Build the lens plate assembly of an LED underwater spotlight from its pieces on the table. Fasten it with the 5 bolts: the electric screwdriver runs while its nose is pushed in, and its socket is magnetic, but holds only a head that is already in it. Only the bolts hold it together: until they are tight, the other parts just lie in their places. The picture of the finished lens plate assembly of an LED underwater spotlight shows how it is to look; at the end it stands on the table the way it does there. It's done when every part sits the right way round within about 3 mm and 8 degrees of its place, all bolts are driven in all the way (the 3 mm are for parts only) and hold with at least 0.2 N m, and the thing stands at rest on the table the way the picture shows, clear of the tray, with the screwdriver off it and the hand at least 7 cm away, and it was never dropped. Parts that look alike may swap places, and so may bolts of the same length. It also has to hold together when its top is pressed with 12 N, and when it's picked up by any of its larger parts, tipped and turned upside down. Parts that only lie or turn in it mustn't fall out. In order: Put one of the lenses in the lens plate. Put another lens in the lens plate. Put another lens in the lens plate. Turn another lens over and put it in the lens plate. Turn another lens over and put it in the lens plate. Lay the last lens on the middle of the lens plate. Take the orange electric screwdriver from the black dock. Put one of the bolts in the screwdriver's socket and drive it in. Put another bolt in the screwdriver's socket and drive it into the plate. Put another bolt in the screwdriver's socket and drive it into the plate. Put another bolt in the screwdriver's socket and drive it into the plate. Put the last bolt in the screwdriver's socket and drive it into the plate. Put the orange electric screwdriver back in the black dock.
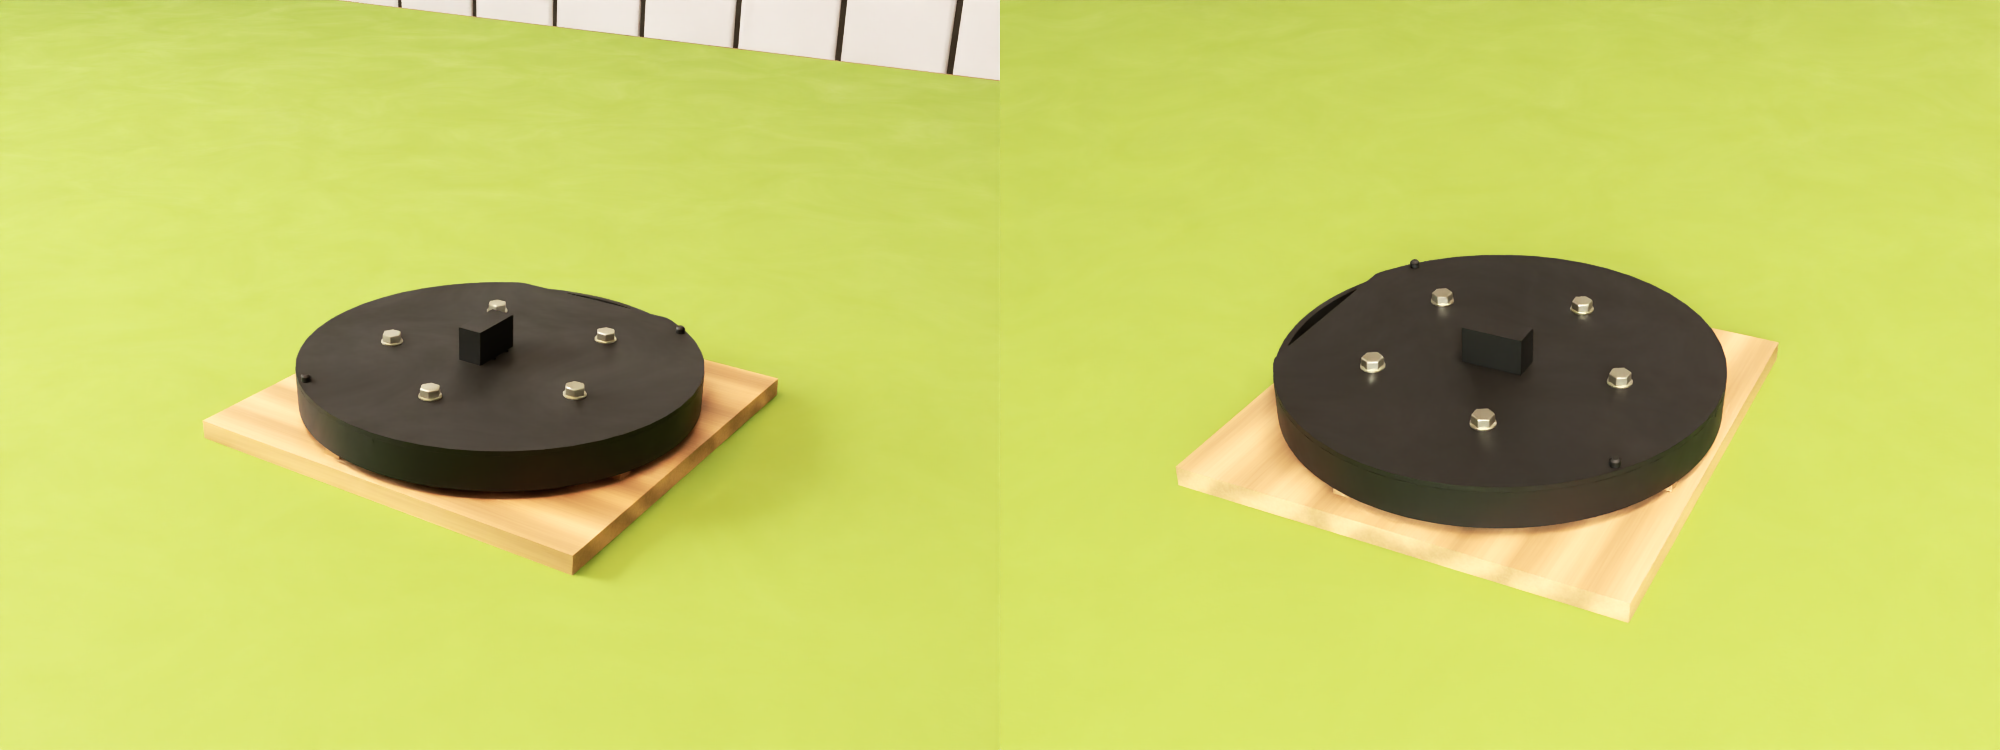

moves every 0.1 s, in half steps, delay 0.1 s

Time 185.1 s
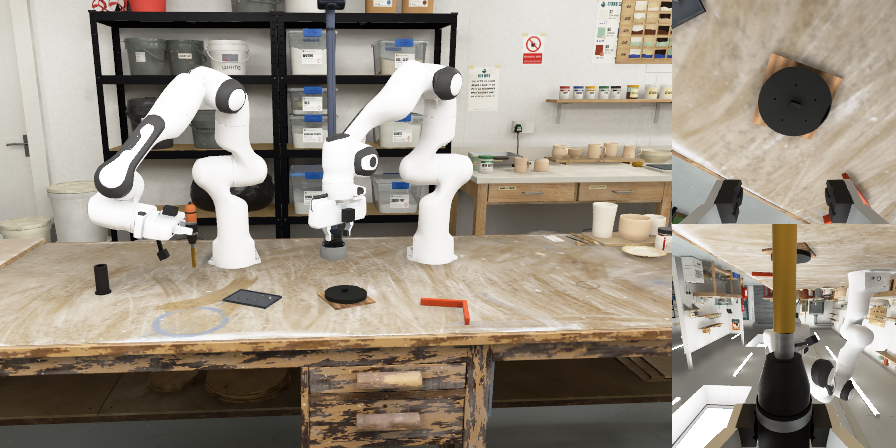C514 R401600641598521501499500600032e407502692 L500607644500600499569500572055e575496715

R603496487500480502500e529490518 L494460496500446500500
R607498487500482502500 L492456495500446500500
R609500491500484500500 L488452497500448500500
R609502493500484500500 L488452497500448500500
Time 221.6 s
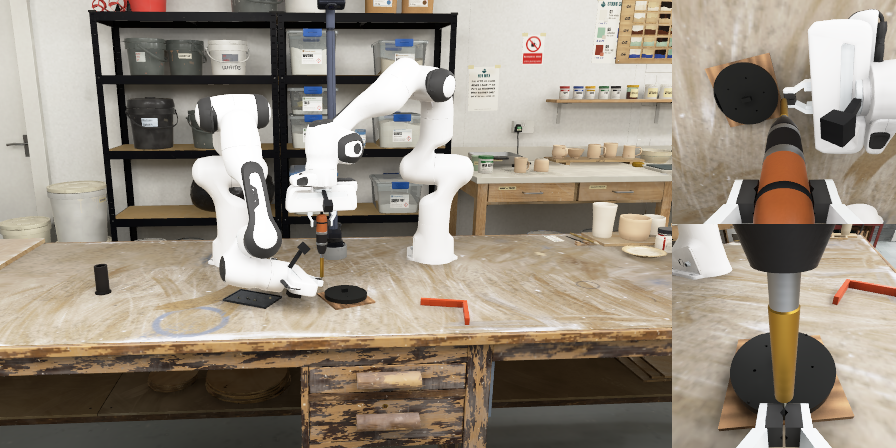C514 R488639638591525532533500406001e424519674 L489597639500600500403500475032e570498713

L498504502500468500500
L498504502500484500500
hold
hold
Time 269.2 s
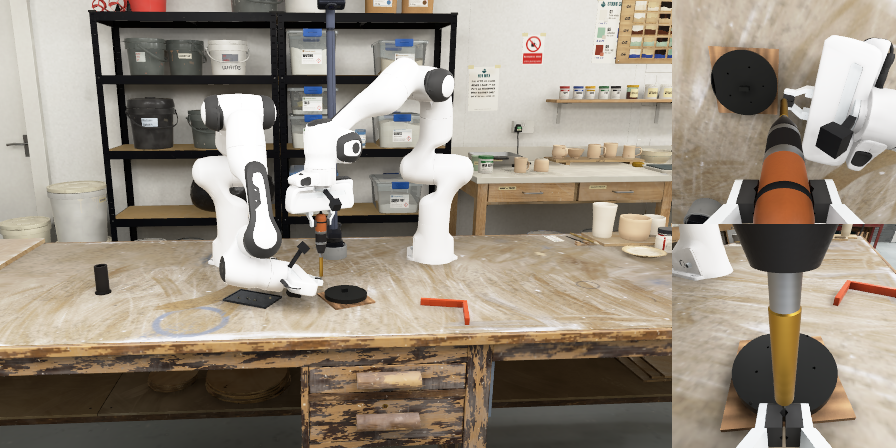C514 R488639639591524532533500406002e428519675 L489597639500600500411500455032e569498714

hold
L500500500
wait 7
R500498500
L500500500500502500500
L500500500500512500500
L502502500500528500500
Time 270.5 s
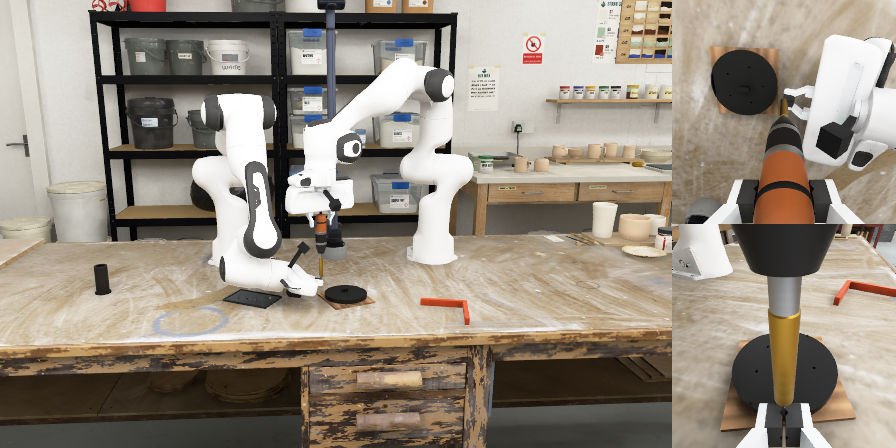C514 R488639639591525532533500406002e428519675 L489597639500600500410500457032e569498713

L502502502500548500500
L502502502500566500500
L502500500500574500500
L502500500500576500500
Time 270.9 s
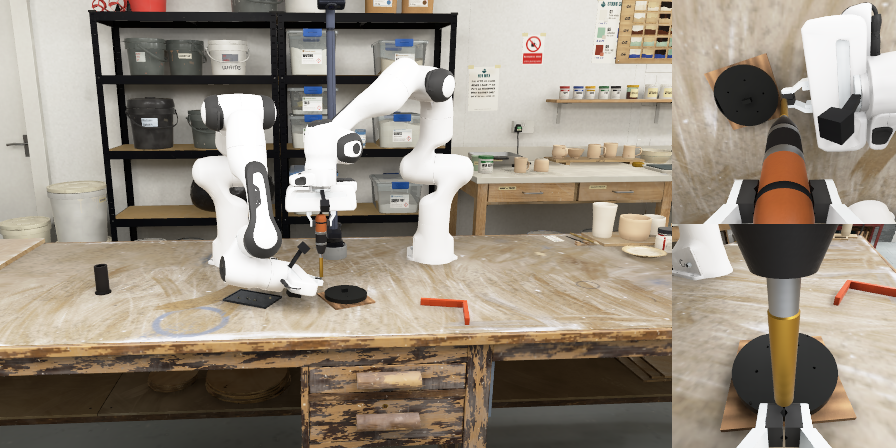C514 R488639639591525532533500406001e428519675 L489597639500600500400500494032e569498713

L502500500500576500500
L502502498500576500500
L500500498500576500500
L500500500500576498500
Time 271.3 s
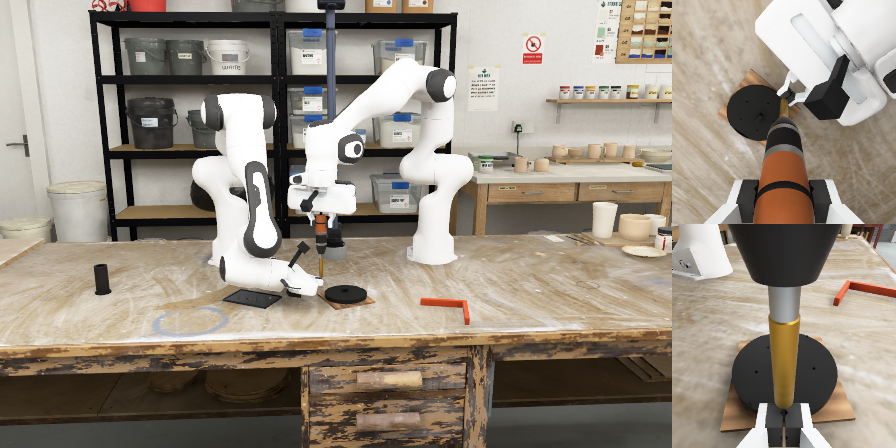C514 R488639639591525532533500406001e428519675 L489598639500600500413500549032e570498713

L500498500500572498500
L502500500500564500500
L502500500500548500500
L500500500500530500500
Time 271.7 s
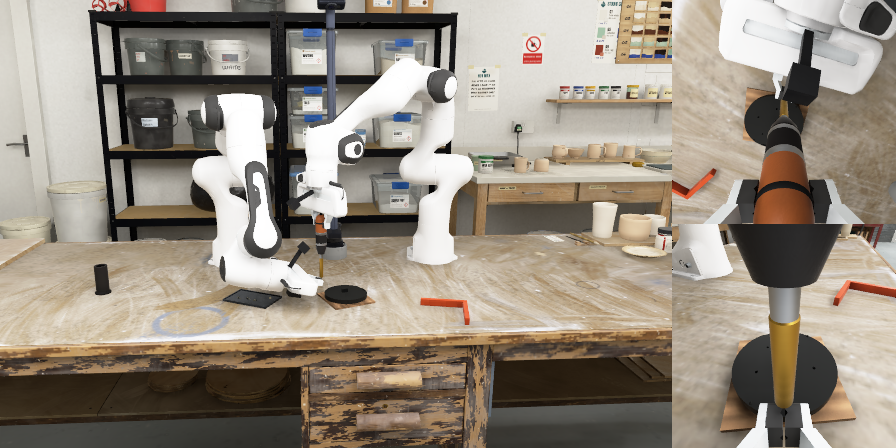C514 R488639639591525532533500406001e428519675 L489598639500600500447500585032e571498712

L500500500500514500500
hold
hold
hold
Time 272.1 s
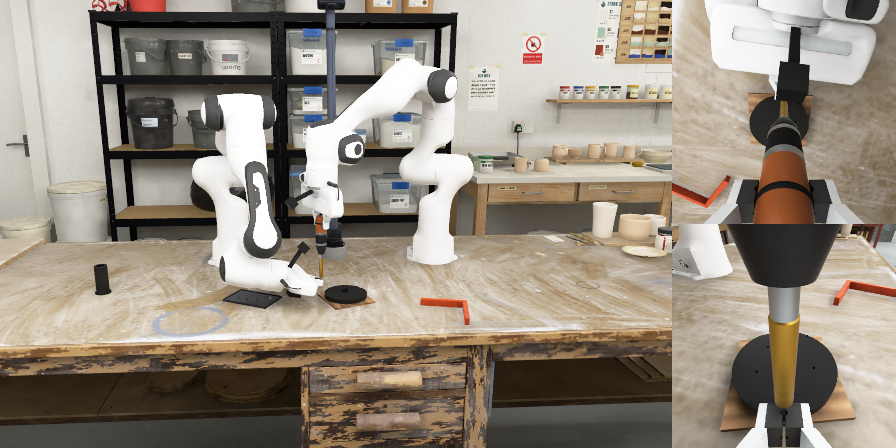C514 R488639639591525532533500406002e428519675 L489598639500600499455500589032e571498712

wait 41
R500500500500500500515
R500500500500500500514
hold
hold
hold
hold
hold
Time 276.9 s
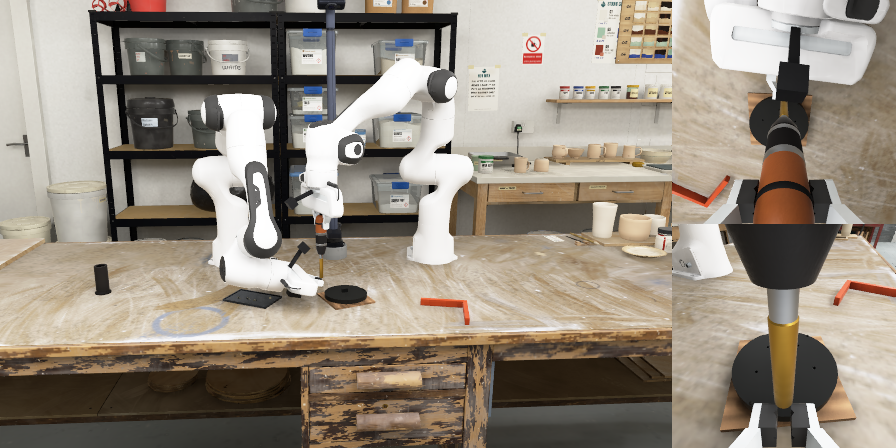C514 R488639639591525532533500406015e428519675 L489598639500600500455500589032e571498712

hold
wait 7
L506498502
L514496505
L528494506
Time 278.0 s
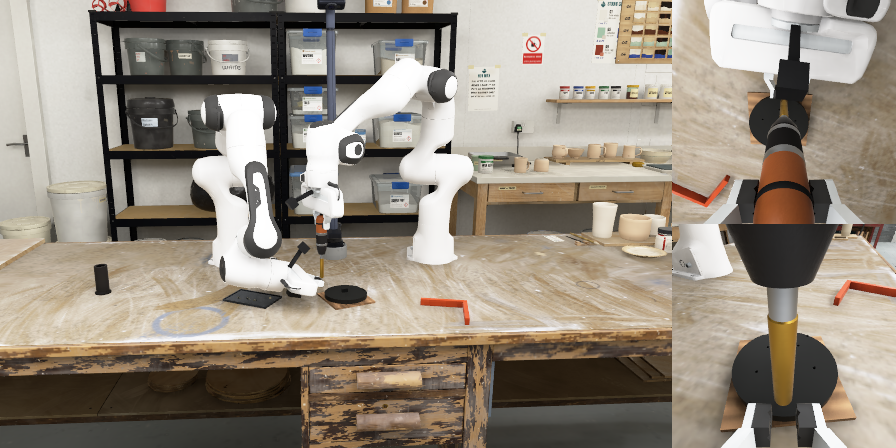C514 R488639639591525532533500406016e428519675 L490598639500600500455500589032e571498712

L540496503
L556504496
L569514484
L565518482
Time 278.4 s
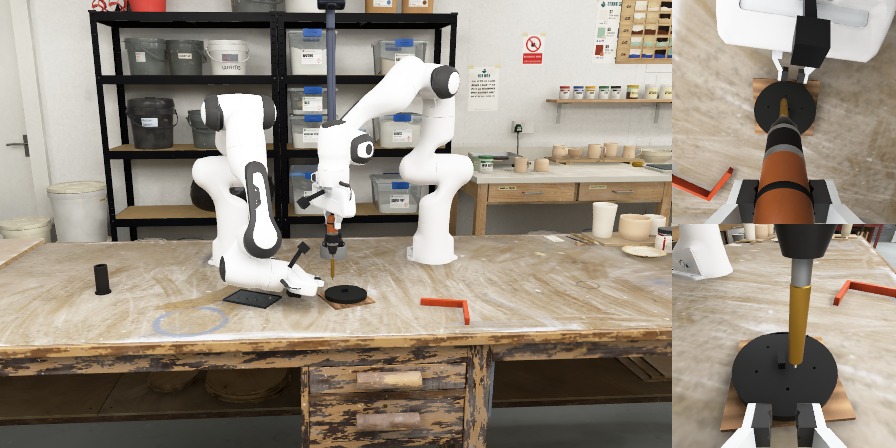C514 R488639639591525532533500406016e428519675 L499599639500600499455501590032e573496717

L551520483
L531522492500500498500
L514528497
L504526502
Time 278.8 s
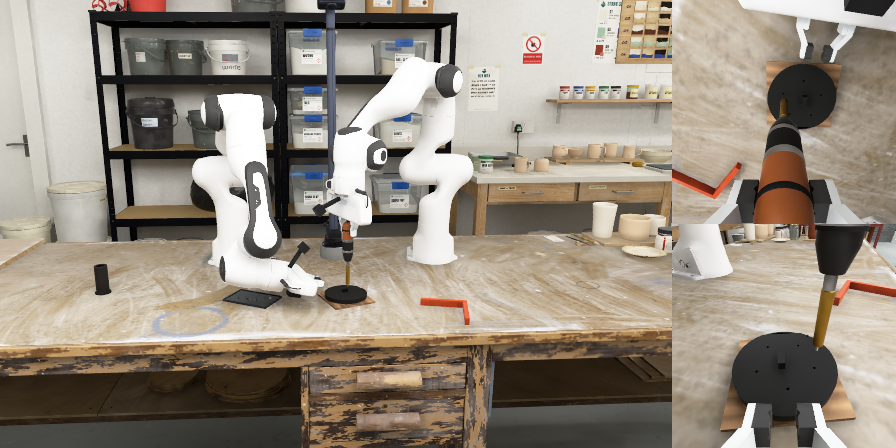C514 R488639639591525532533500406016e428519675 L508603636500600500455500589032e576495717

L502518500
L500510498
L498510500
L498508500
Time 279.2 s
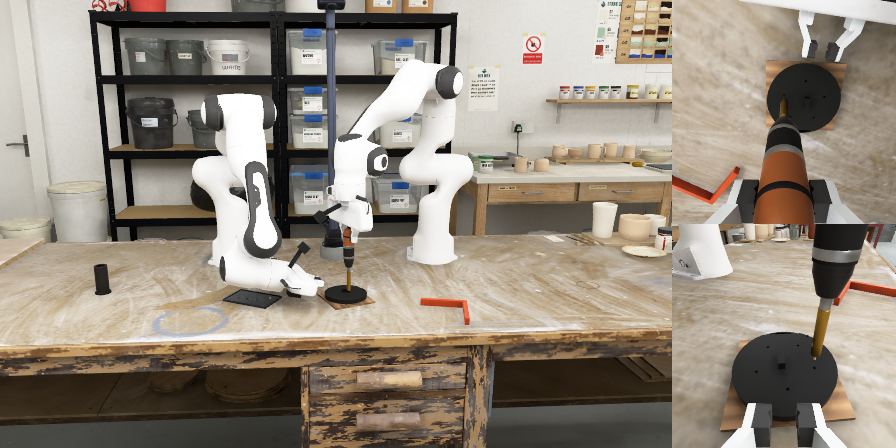C514 R488639639591525532533500406016e428519675 L509607636501600500455500589032e575496715

L500506500
L500502500
L500500502
hold
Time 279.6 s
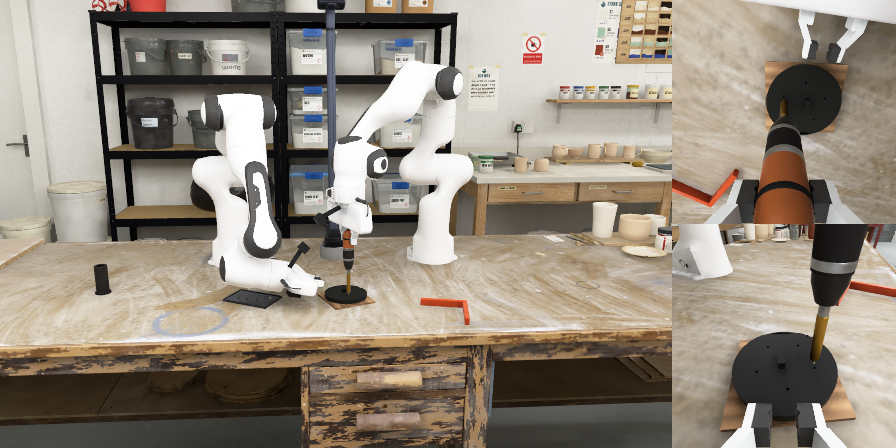C514 R488639639591525532533500406016e428519675 L508609636501600500455501589032e575497714

hold
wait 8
L498498498
hold
L498500496
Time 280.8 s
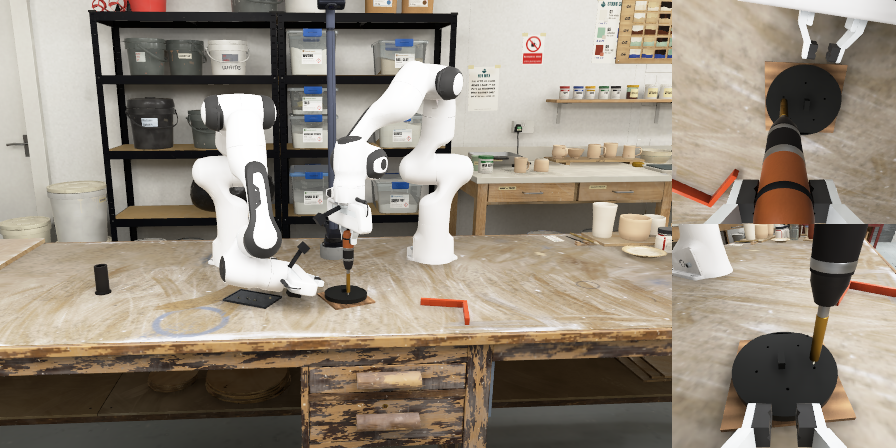C514 R488639639591525532533500406016e428519675 L508609636501600500455501589032e575497714

L498500496
hold
hold
hold
hold
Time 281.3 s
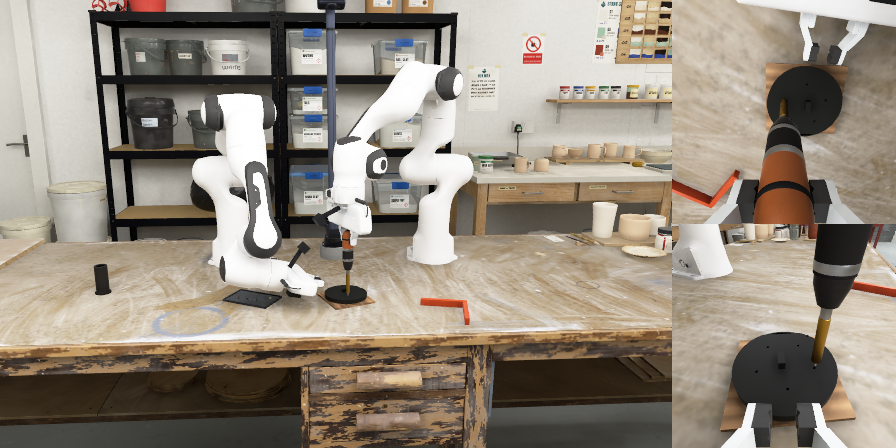C514 R488639639591525532533500406016e428519675 L508609636501600500455500589032e575497713

hold
L500500500
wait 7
L498500500
L498502500
L500502500
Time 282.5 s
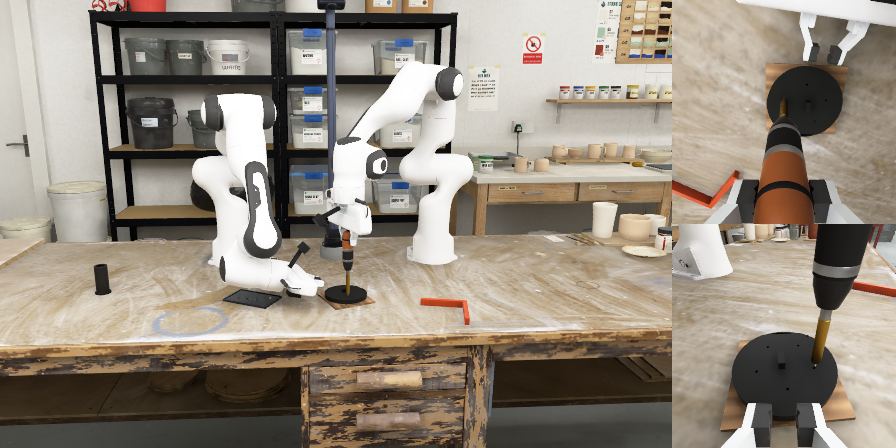C514 R488639639591525532533500406016e428519675 L508609636501600500455501589032e575497713

L500500500
L498500500
L498500500
L500502500
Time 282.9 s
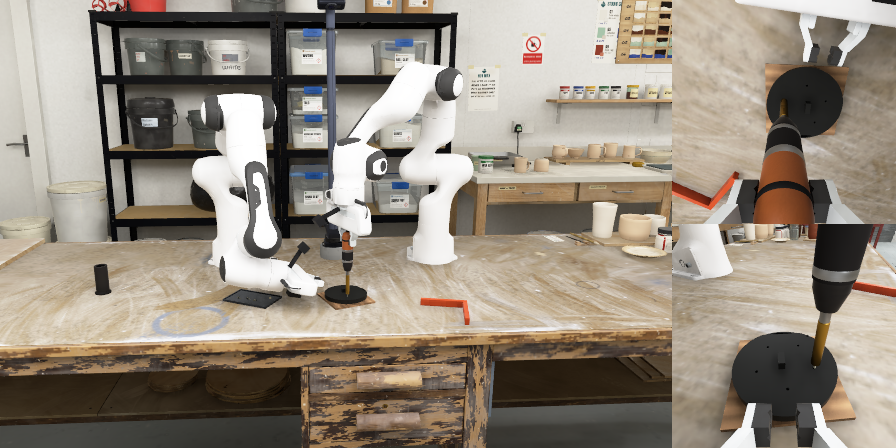C514 R488639639591525532533500406016e428519675 L508610636501600500455500589032e575497712

hold
hold
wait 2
L500500500
L500502500
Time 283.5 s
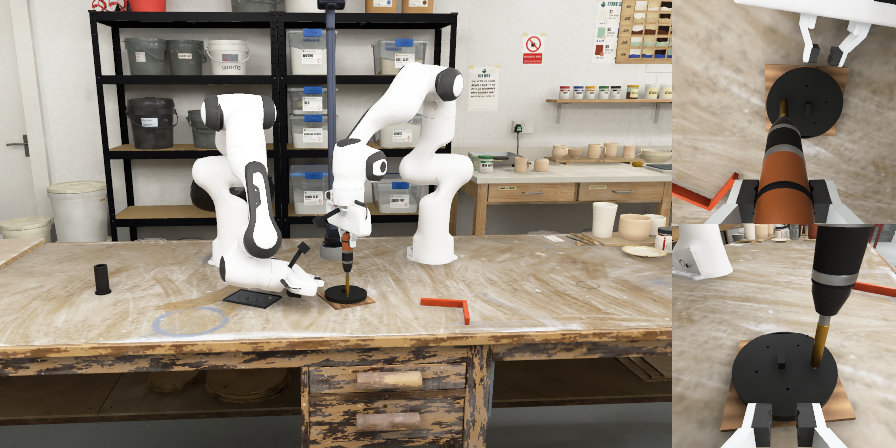C514 R488639639591525532533500406016e428519675 L508610636501600500455500589032e575497712

hold
L500500500
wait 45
R502502500500500502494 L500500500
R508504503497500508500 L500502500
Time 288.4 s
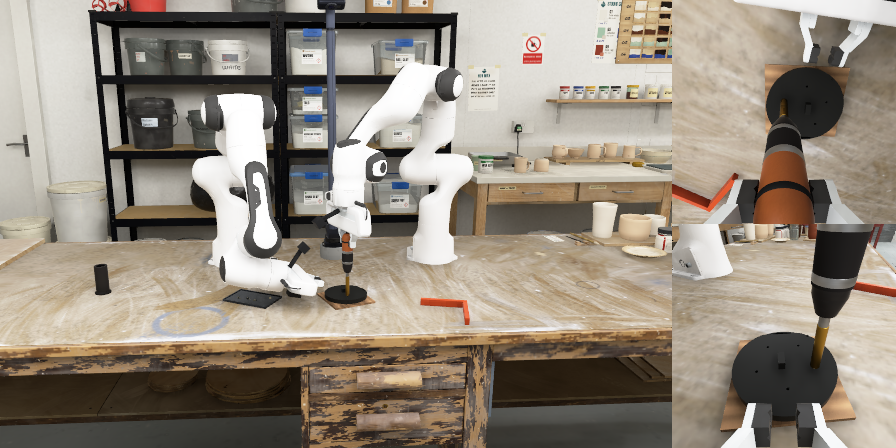C514 R488639639591525532533500406016e428519675 L508611636501600500455500589032e575497712

R516508505493500516500 L500506500
R523514510490500525500 L500508500
R525518510490500529500 L500510500
R524516508492500524500
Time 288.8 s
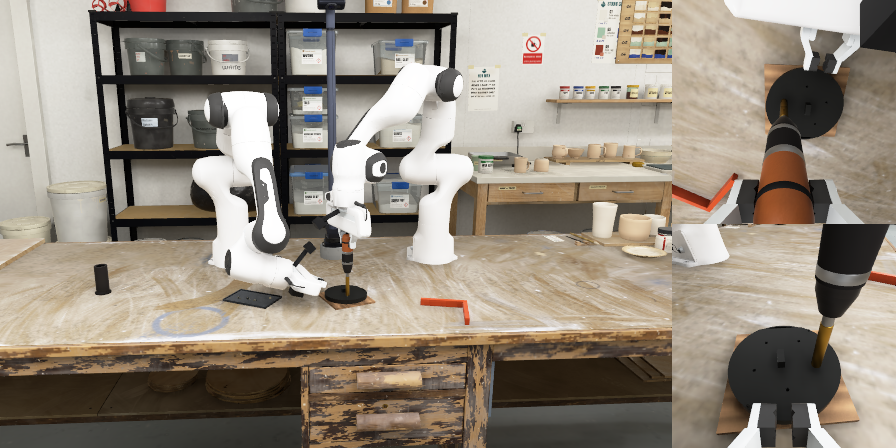C514 R491641640588535531533500406010e431517678 L508611636501600500455500589032e575498711

R516516505495500514500 L500510500
R514516505498500506500 L500510500
R512516505 L500510500
R512514505 L500510500
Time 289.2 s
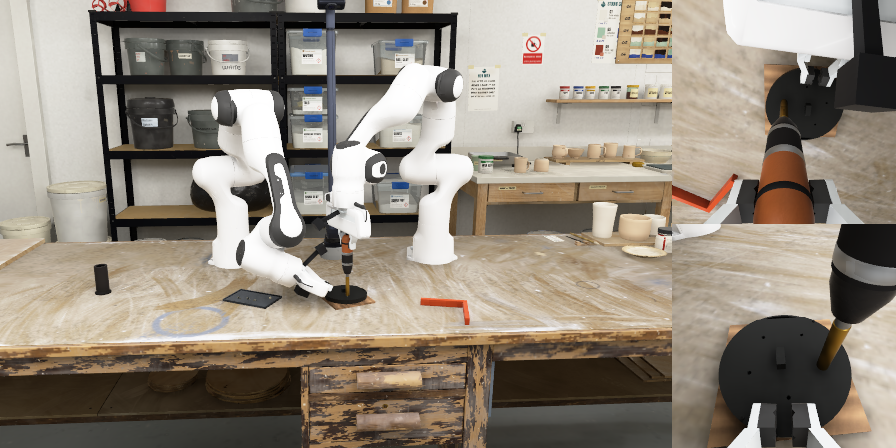C514 R495644641584546530533500406010e435516681 L508612636501600501455500589032e574498711

R508512503 L500512500
R504508502
R502506500
hold
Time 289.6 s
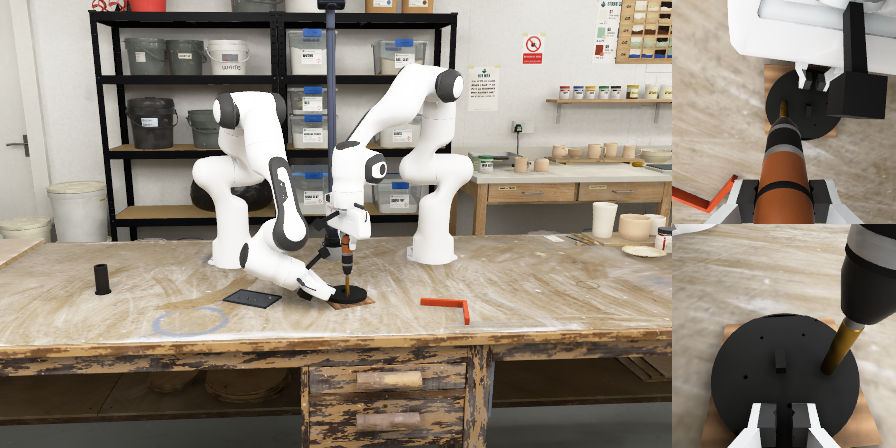C514 R497647642584546530533500406010e436518680 L507612636501600501455500589032e574498710

R500504500
L502510502
hold
R500504500
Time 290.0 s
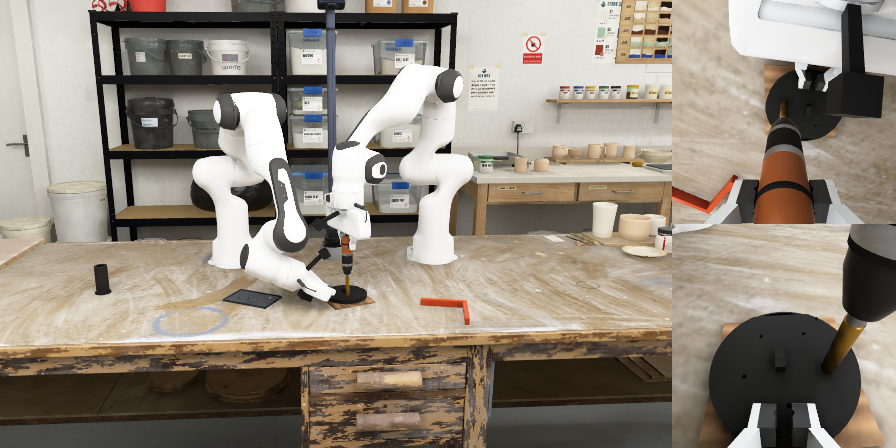C514 R497647642584546530533500406010e436518679 L508612636501600500455500589032e574498710

L500510500
R498504500500500502500
hold
hold
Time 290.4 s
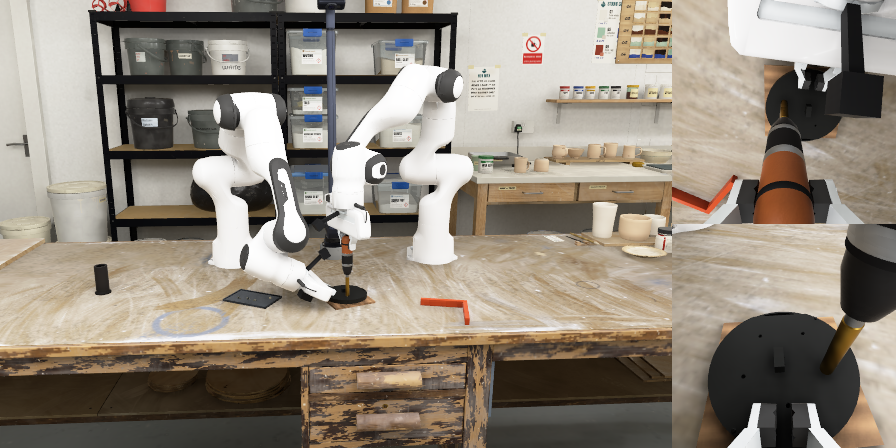C514 R497647641584546529533500406010e436518679 L507612636501600501455500589032e574498710

hold
hold
hold
hold
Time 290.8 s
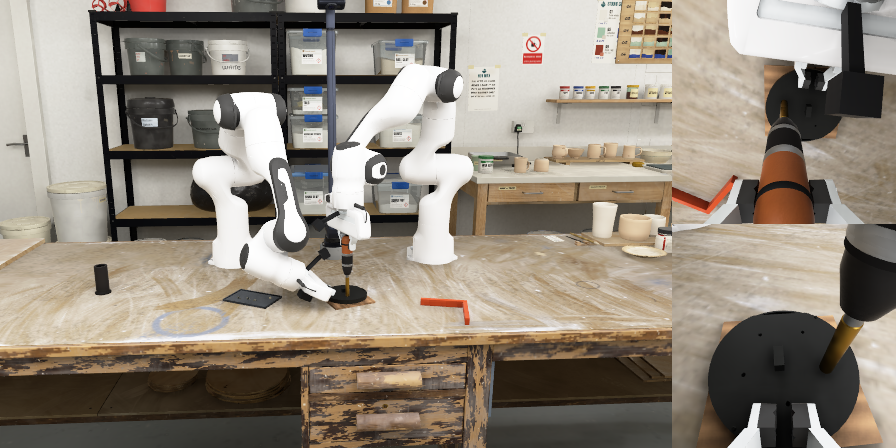C514 R497647641583547529533500406010e436518679 L507613636501600500455500589032e574498710

hold
hold
hold
hold
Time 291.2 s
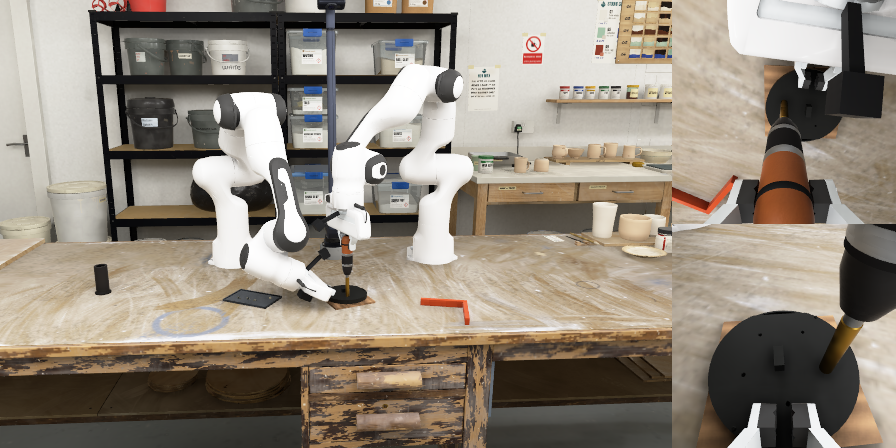C514 R497647641583547529533500406010e436518679 L507613636501600500455500589032e574498710

hold
hold
hold
hold
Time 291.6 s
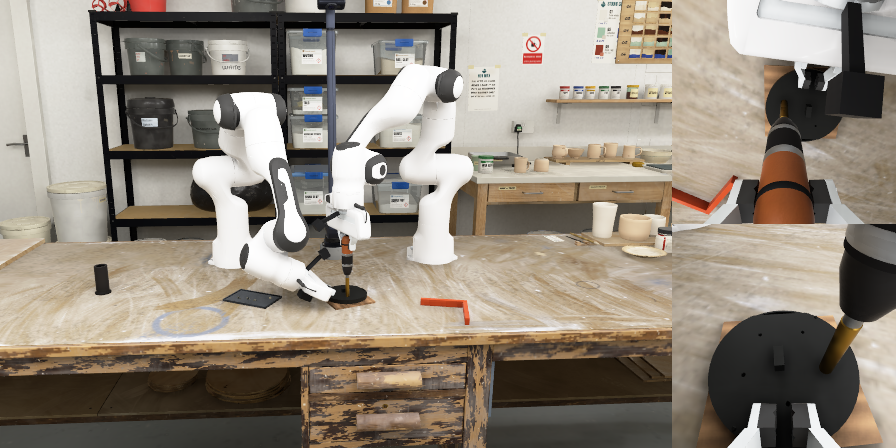C514 R497647641583547529533500406010e436518679 L507613636501600500455500589032e574498710

hold
hold
hold
hold
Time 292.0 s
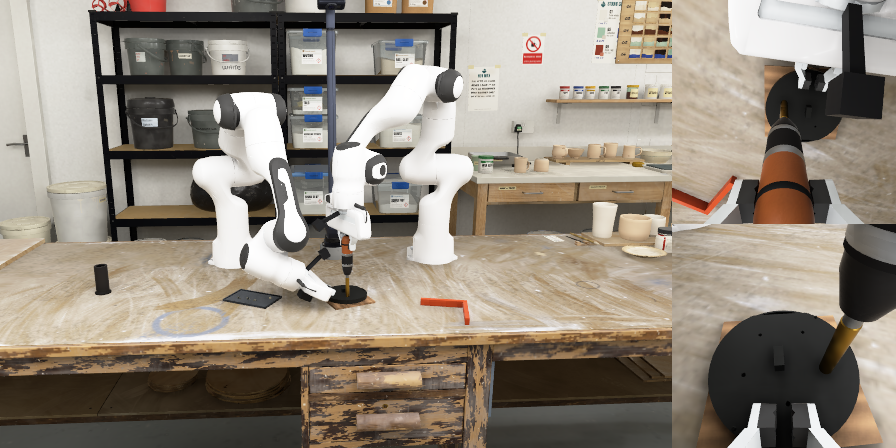C514 R497647641583547529533500406010e436518679 L507613636501600500455500589032e574498710

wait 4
L502506500
R502504502 L502502500
L502498500
L500496500
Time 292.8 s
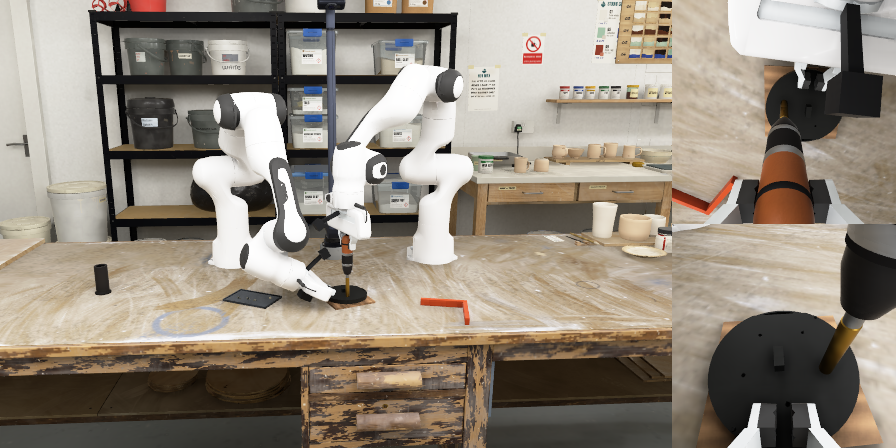C514 R497647641583547529533500406010e436518679 L508612636500600500455500589032e575498710

L500492500
L500486500
L500476500
L500472502
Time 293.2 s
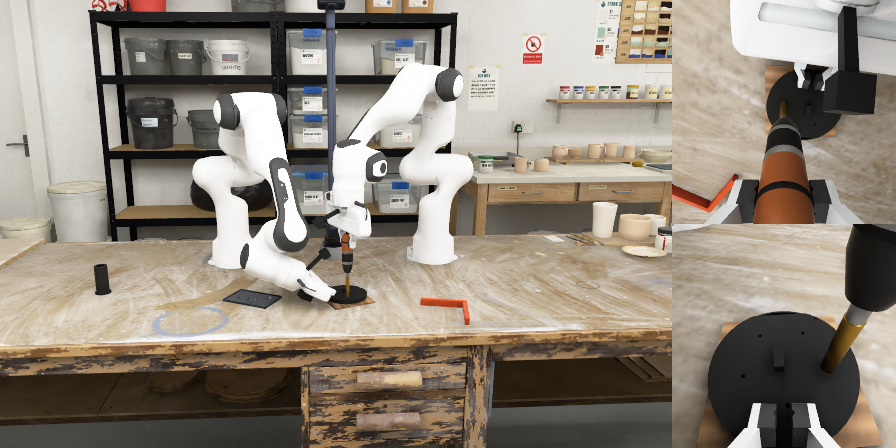C514 R497647641583547529533500406010e436518679 L508610636500600500455500589032e575498711

L500478502
L500488500
hold
hold
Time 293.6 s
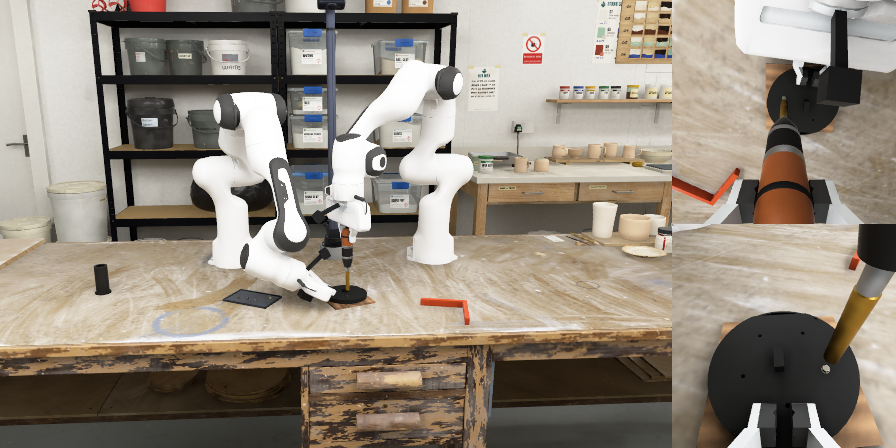C514 R497647641583547529533500406010e436518679 L508607636501600500455501589032e575496714

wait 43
L500496500
R496496500 L500490500
R490484497 L500480500
R482464495 L502466500
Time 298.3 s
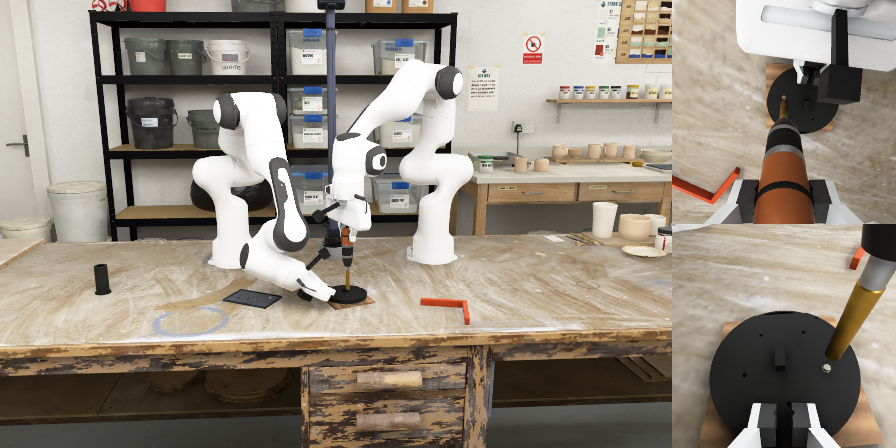C514 R496647641583547530533500406010e436518679 L508606636501600500455500589032e575496714

R474452496498498504503 L506454502
R466462498493494516503 L519452511
R464480498488488527497 L535458518
R460494501486480537500 L554466528
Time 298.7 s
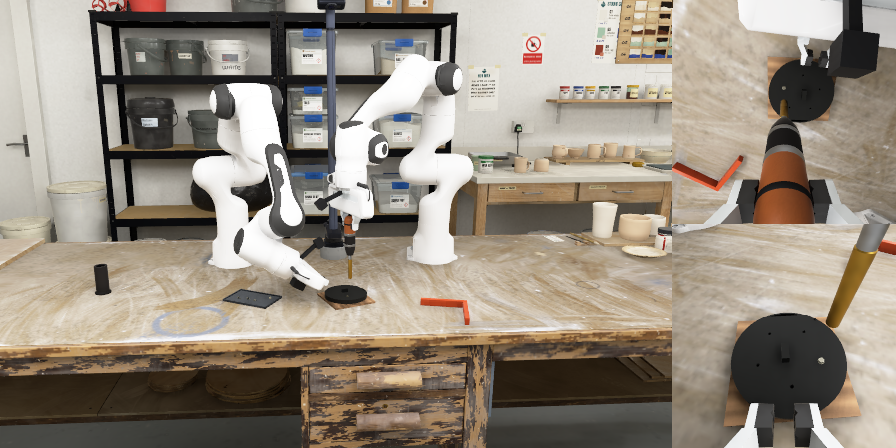C514 R491639641579553530536499407013e433511685 L510597637500600500455500589032e576494721

R456502501481472541500 L568468534
R456504501479464539500 L566474532
R456504501478458535500 L554480526
R460504501478454529500 L537486518
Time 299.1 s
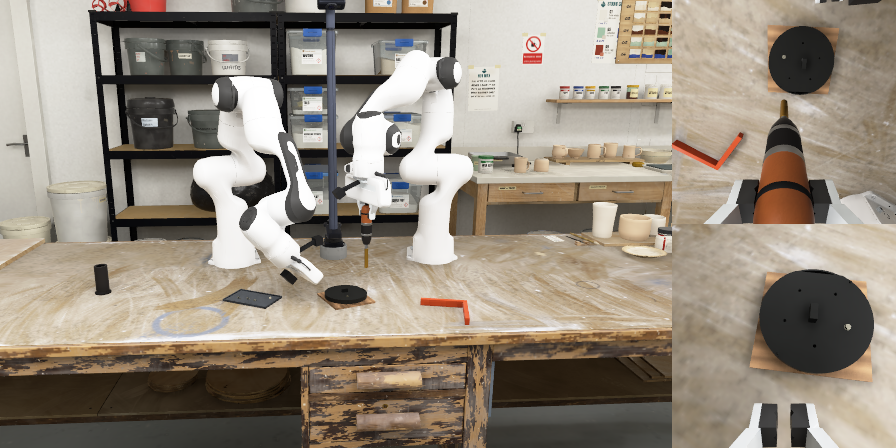C514 R482639641555576535555499416008e433506692 L523592644500600499455501590032e579491736

R464504504478450525500 L519488513
R466504504481448521500 L507494508
R466502502479448517500
R466504502481448513500
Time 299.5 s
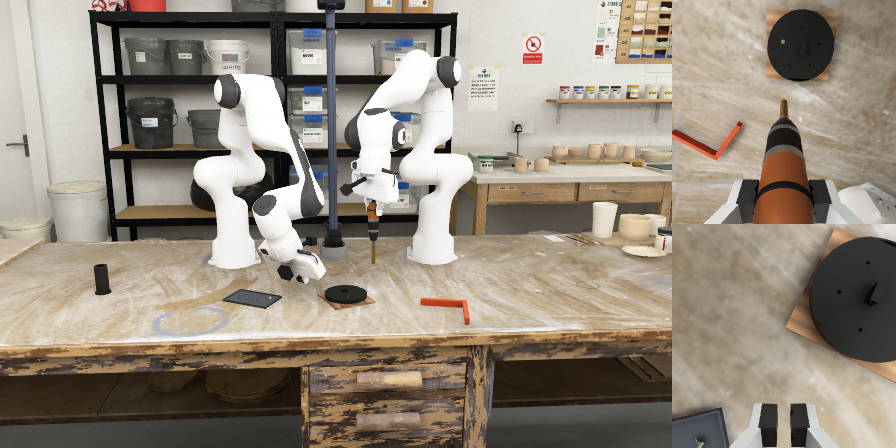C514 R474639642529588538581499441008e434505695 L527590646501600500455501589032e580490742

R470504500481448511500
R472506500481446509500
R472504500482446507500
R474504500484446503500
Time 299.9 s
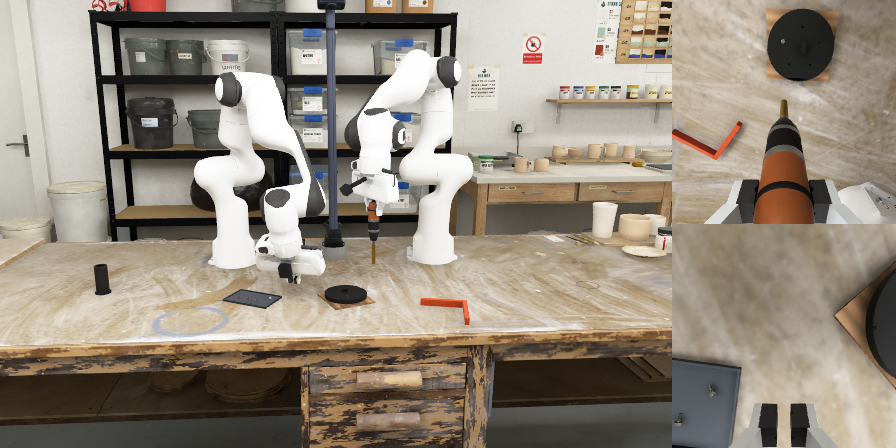C514 R468640642509594533597499475008e435503697 L527590646501600500455500589032e580490742

R476504500486446501500
R478500501486444501500
R478498501488444501500e499492516
R478500501488446499500
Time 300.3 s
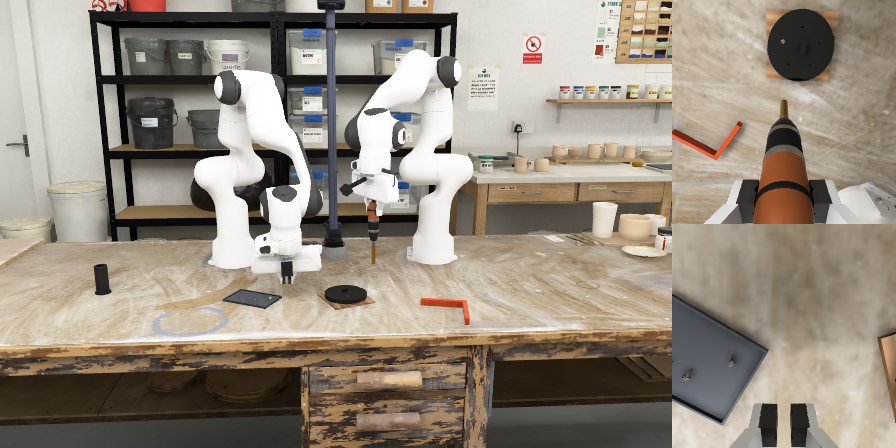C514 R463640642497597524599499516008e434502700 L527590646501600500455500589032e580490742

R478502501490446497500
R478502499490446495500
R480500499492446495500
R482500501494446496500
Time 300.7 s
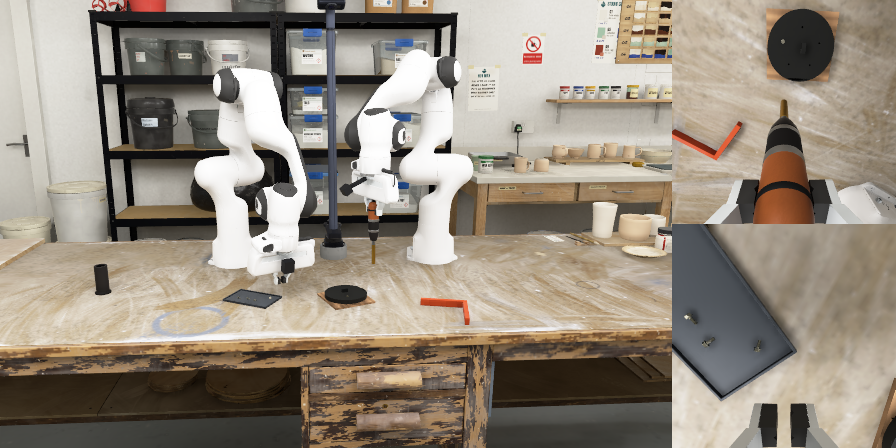C514 R458641642491599514585500553008e432500702 L527590646501600500455500589032e580490742

R484500499494446496500
R482502499494444496500
R482502501494444494500
R482500501496446494500
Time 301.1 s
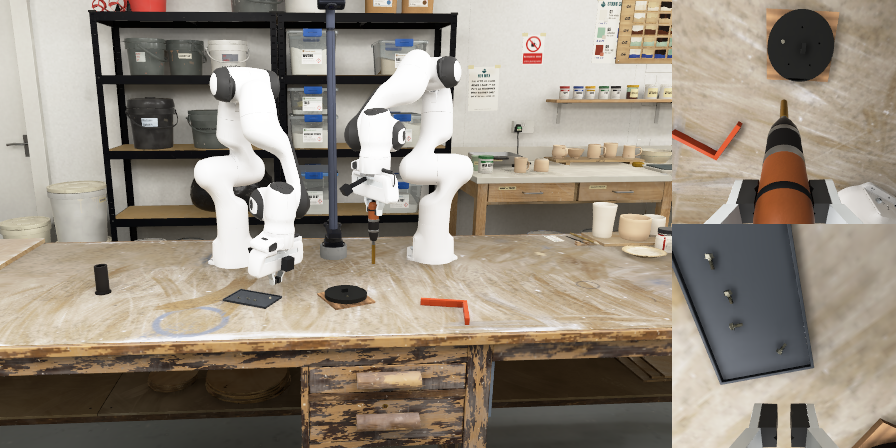C514 R454641642490599506556500583008e430499702 L527590646501600500455501589032e580490742

R484500501498446496500
R484500499498446496500
R484502501498444494500
R484500501498446494500
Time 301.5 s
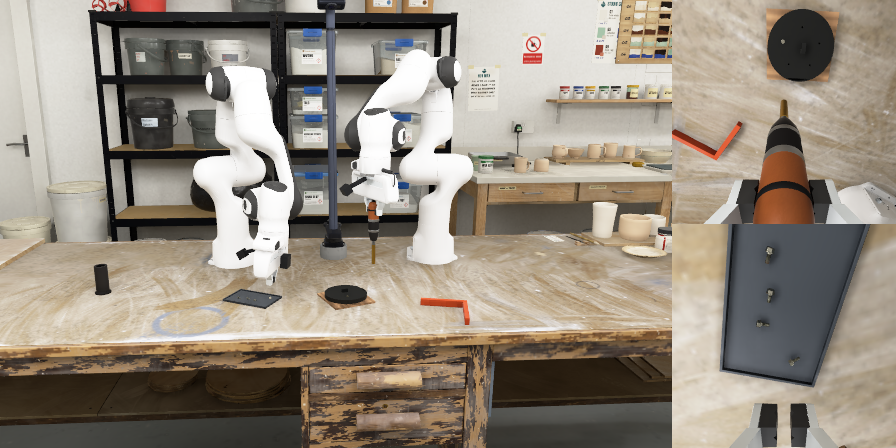C514 R451641642493600501519500598008e427499703 L527590646501600500455501589032e580490742

R484500501500446496500
R486500501500444496500
R488502501500444496500
R488502499500446498500
